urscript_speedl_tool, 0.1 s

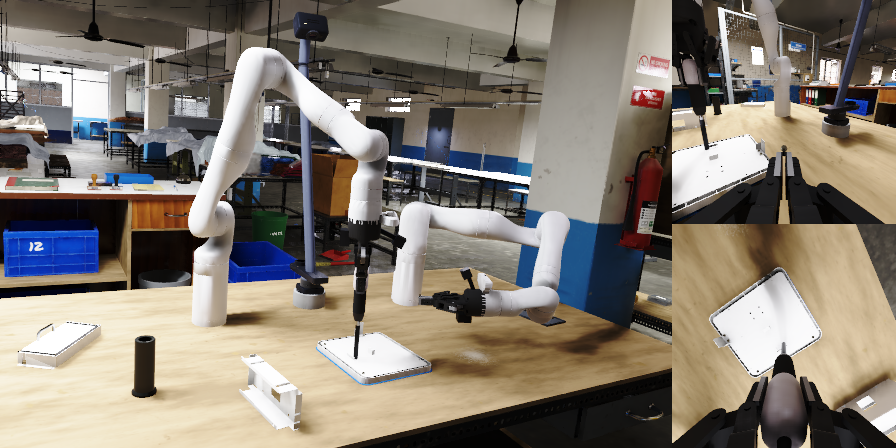R 84 343 1207, 2 100 1, -3 1 -100, 34. L 285 443 1412, -100 5 3, 3 0 100, 2. Camera 551, 1 18 98, 100 -8 0

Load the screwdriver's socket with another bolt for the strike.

speedl(in_tool([0.000, 0.000, 0.000, 0.00, 0.00, 0.00]), a=5) # right
rq_move(255) # right
speedl(in_tool([0.000, 0.000, 0.000, 0.00, 0.00, 0.00]), a=5) # left
rq_move(245) # left
